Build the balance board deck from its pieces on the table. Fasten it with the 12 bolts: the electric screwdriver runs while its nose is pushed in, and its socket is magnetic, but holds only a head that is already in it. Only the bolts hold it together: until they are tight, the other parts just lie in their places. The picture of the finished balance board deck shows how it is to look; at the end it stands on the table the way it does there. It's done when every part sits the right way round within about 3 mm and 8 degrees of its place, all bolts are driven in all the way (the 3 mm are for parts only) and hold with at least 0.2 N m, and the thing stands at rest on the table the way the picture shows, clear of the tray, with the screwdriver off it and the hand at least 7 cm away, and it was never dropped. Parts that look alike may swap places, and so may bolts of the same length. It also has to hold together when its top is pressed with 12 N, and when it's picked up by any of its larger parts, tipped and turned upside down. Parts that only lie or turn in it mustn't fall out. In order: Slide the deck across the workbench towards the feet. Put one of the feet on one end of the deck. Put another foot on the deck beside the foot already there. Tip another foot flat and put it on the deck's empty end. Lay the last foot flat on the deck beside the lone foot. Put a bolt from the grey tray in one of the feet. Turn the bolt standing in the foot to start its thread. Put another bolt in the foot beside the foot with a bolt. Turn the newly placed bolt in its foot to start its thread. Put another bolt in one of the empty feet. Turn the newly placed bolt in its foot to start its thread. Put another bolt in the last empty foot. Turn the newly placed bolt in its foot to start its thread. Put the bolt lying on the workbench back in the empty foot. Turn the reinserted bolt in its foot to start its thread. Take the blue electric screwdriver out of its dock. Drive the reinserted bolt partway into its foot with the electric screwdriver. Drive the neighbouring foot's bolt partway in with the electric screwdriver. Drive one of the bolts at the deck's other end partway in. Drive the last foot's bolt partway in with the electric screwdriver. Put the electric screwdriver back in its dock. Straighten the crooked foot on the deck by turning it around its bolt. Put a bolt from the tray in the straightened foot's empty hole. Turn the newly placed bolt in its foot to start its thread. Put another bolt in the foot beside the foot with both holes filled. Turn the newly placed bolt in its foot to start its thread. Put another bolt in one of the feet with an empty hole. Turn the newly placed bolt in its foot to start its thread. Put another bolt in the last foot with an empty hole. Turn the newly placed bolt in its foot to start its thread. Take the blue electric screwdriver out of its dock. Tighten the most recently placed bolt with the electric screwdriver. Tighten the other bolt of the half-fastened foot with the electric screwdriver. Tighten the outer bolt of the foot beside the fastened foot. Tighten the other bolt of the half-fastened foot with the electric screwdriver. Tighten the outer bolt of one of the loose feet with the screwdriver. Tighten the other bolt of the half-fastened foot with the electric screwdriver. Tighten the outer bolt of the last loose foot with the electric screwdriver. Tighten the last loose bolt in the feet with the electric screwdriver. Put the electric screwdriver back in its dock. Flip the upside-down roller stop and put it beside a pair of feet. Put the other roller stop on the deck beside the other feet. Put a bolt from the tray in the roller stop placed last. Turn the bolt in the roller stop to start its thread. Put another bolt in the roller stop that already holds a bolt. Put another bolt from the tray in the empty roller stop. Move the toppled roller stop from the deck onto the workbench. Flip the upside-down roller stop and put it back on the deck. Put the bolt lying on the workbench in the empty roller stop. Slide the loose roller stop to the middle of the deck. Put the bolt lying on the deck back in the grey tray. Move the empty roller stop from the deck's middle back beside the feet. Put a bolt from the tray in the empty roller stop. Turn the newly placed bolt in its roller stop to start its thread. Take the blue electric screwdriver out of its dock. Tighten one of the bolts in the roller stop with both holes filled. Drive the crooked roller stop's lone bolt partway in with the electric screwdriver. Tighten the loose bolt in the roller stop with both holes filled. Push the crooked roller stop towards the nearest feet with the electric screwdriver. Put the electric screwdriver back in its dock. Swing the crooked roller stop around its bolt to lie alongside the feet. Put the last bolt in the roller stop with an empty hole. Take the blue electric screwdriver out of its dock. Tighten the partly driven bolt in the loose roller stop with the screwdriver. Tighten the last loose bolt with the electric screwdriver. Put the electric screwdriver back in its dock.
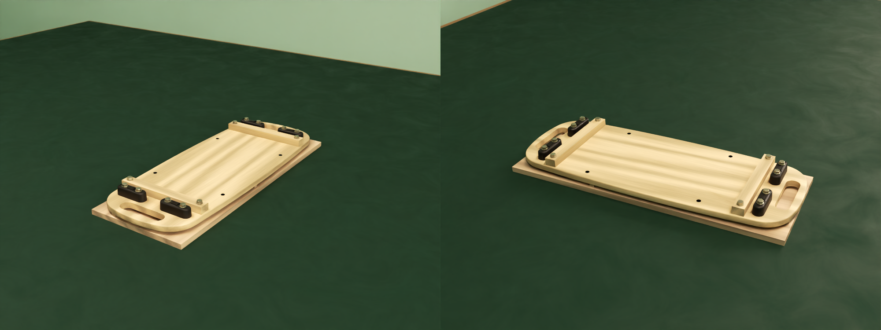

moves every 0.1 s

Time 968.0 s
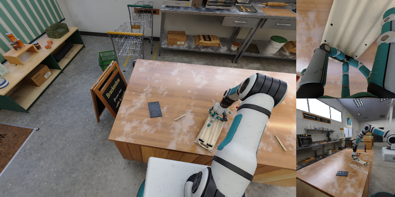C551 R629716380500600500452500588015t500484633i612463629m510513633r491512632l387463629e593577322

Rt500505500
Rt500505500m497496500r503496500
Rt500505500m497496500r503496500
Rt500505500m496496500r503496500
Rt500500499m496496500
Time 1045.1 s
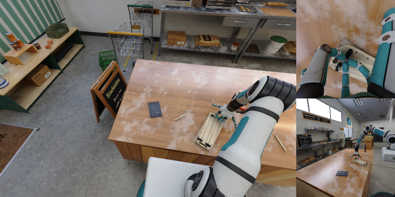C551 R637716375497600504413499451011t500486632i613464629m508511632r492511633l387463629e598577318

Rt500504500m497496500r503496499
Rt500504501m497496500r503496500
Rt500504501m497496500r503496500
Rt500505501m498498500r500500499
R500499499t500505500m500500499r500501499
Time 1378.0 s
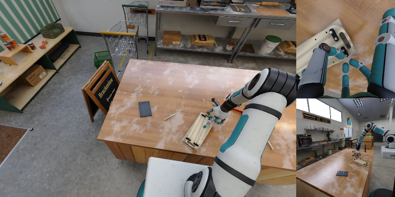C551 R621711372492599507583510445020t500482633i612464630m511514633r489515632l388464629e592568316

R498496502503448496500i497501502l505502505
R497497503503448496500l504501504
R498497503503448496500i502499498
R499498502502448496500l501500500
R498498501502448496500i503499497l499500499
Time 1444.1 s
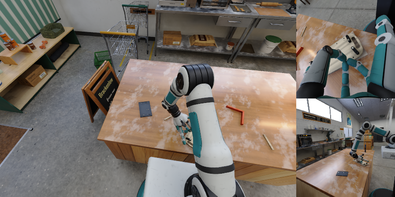C551 R570705344559564451451577541005t500490632i603467637m507509632r493508632l397467636e539573331

R503500498
hold
hold
hold
Rt500501499
hold
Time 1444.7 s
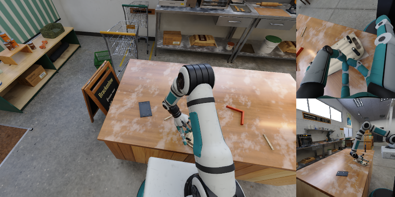C551 R571706343559564452451577541005t500490632i603467637m507509632r493508632l397467637e540573331

hold
hold
hold
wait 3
R501499498
R500501490500493501500
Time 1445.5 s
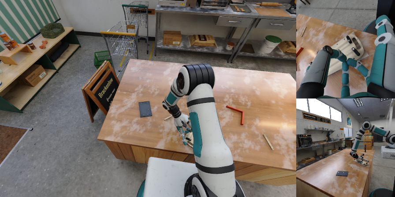C551 R571706343560564452450576541005t500491631i603467637m507509632r493508632l397467637e540573331

R499504480500484501500r502500499
R498507478500483500500
R499509482500487500500
R500511490500493500500r501499499
R501512497
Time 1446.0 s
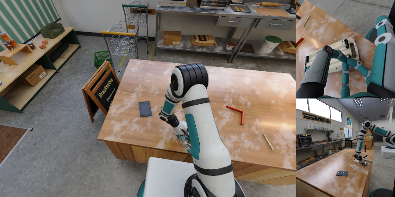C551 R570711335569564466442577528005t500491631i603467637m507509632r493509632l397467637e534571329

R501508500
R501503499
hold
hold
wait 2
R501500499
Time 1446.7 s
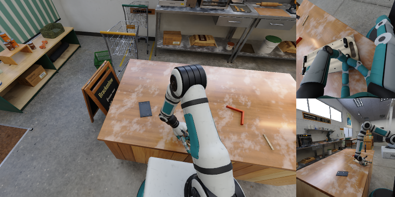C551 R570712335569564466442577528005t500491631i603467637m507509632r493508632l397467637e533573330

R500501499
R500502499500499500500
R501502499
R501502499
R501502499
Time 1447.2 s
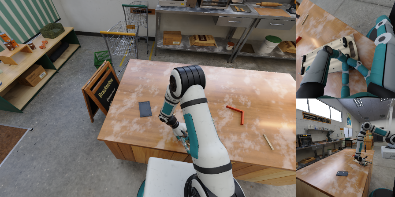C551 R570714335569564467442577528005t500491631i603467637m507509632r493508632l397467637e533575331

hold
hold
Rr501500500
hold
hold
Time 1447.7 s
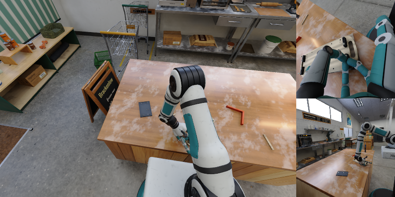C551 R570714335569564467442577528004t500491631i603467637m507509632r493508632l397467637e533575331

Ri501500500
Rt500499501i503499498m499500500l497499498
Rt500497501i506498495m500501500r499502500l493498495
Rt500496502i508497493m500502501r499503501l492497493
Rt500497501m501502501l495498495
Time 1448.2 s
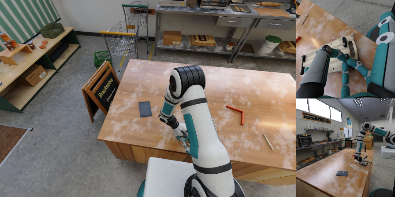C551 R570714335569564467442577528007t500488632i608465633m507509632r493509632l392465633e533575331

Rm501502501
Rm501502501r499502501l496499496
R500500499i501500499m500502501l496499496
Rl496499496
R499499500r500502501
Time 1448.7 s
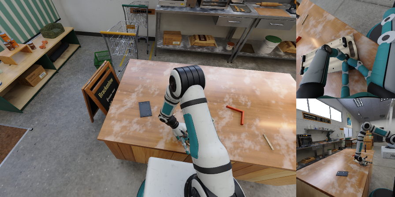C551 R570714335569564467442577528010t500487633i612463629m508510633r491510633l391465633e533575331

hold
Rm499502500
R500499499t500498500m500503500r500503500l494498494
Rm500504500
Rl496499496
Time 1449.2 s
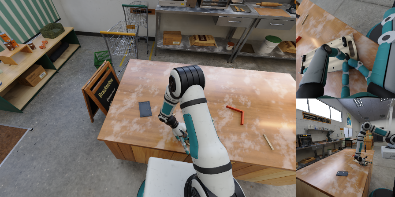C551 R570714335569564467442577528013t500486633i613463629m508512632r491512632l390465632e533575331

Rl496499496
R500499500t500498500m501503501r499503501
R500498499l496498496
R501497499m502503501r498503501
R501497499t500498500m502502500r498503500
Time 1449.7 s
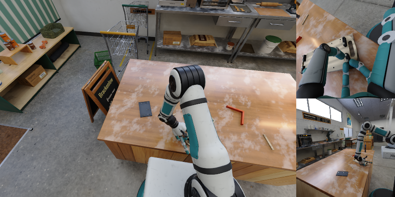C551 R570713335569564467442577528019t500483633i613463629m510516633r490515633l389464631e533574330

R501496499m501500500r499501500l497499497
R501496498t500497500m501500500r499501500
R501495498m501500500r499500500
R501494499
R501491499
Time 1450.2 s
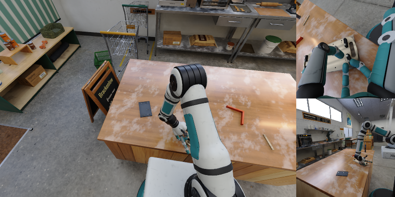C551 R570711335569564467442577528023t500480633i613463629m511516633r488516633l388464630e533572329

R501488499
R501486498
R501490498
hold
R501499499
hold
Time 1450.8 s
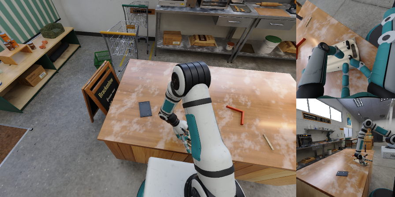C551 R570706335569564467442577528023t500480633i613463629m512516633r488516633l388464630e534568327

hold
Rt500501500m499499500r501499500l499500499
R500498501502497510500t500501499m499499499r501499499
R500497503504493523500t500506496i497501503m496495496r504495496l501500500
R500496504506490530500t500512491i496501504m493490492r507490492l502501502
R500497504507489532500t500516488i494502505m491488489r509488489l505502504
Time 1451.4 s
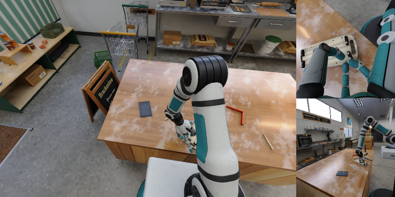C551 R569706336556579474425561526017t500484631i612464630m510513631r490513631l391464632e542557320

R499497504507489529500t500511493i494502505m493491493r507491493l505502504
R499497503507491523500t500492508i503499497m503506506r497505506l495498496
R499497502507492520500i506498495r496507507l493497493
R500499502507492518500
R500503503506493515500
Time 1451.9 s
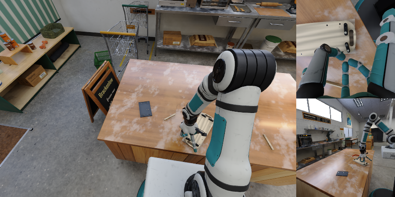C551 R567706339514599494402515513014t500485632i613463629m509512632r491512632l389464630e555547310

R499505504505494512500
R499504504504496509500
R500502502503497506500
hold
hold
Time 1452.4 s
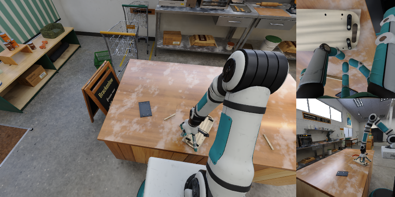C551 R566708342500600500400500507017t500484633i613463629m510513633r490513633l388463629e561548310

hold
hold
hold
R500499499
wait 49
R501500498500496500500t500498500m501502500r499502500
R503501495500480500500t500495500m503505500r497505500
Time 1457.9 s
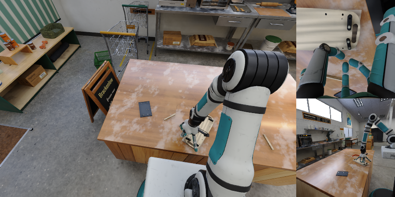C551 R566708341500600500400500501018t500483633i613463629m510514633r490514633l388463629e561548310

R504503493500464500500t500495500
R504503492500458500500
R504503491500457500500
R505502490500456500500
R505503490500458500500
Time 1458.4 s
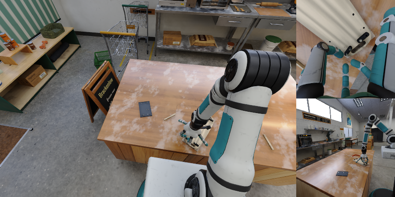C551 R568710337500600500424500435027t500478633i613463629m513518633r487518633l388463629e562548311

R504506493501466500500
R503509495500475500500
R503513497500487500500
R502514499
R501509499
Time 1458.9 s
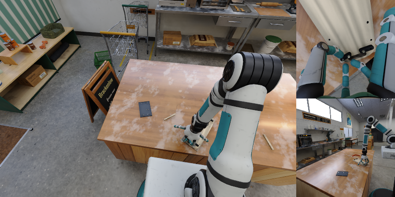C551 R570716335500600500454500411028t500478633i613463629m513518633r487518633l388463629e565553315

R501502499500500500500
hold
hold
hold
R500500499
R500501499
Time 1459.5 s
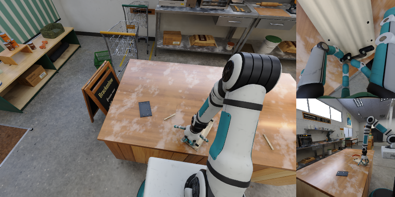C551 R570716335500600500454500411028t500478633i613463629m513518633r487518633l388463629e565553316

R500503499
R500504499
R499503499
hold
R500500498
